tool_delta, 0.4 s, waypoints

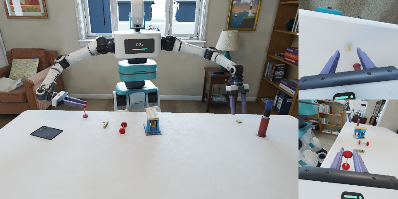R -411 541 1145, 96 26 -2, -2 0 -100, 34. L 553 580 1121, 8 94 -33, 97 0 24, 64. Base. Camera 642, 0 40 91, 100 0 0

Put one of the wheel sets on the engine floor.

R549505529509505540466 L500500500 B500500500
